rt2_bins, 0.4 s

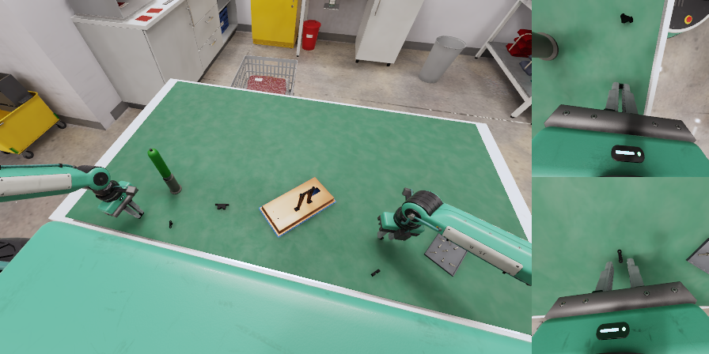R 480 -318 44, 0 0 -100, 8 -100 0, 26. L 356 553 43, -2 -22 -98, -100 9 0, 8. Base. Camera 125 18 771, 56 13 -82, 23 -97 0

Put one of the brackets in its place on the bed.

0 128 128 128 128 128 128 194 122 66 145 129 127 115 255 128 128 128
